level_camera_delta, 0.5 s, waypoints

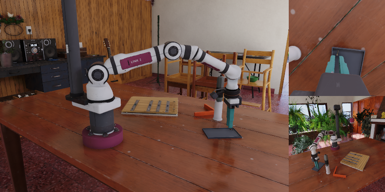R 385 424 987, 7 99 9, 3 9 -100, 10. Camera 457, 0 28 96, 100 1 0

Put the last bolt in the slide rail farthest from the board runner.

R503517500505499501500
